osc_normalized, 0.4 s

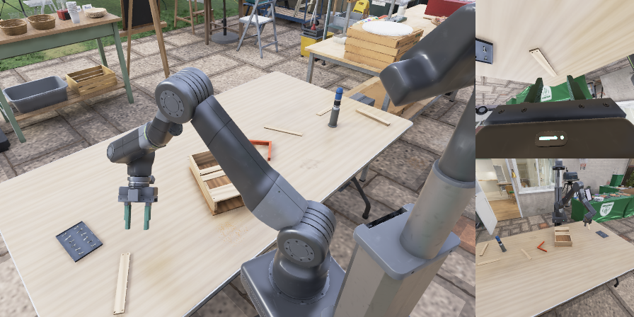R 414 363 875, -59 31 -75, -49 -87 2, 48. Base. Camera -320 372 1645, 71 -35 -61, -44 -90 0

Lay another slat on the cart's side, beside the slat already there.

[-0.180, 0.341, -0.225, 0.094, 0.173, 0.288, 0.12, 0.000, 0.000, 0.000]
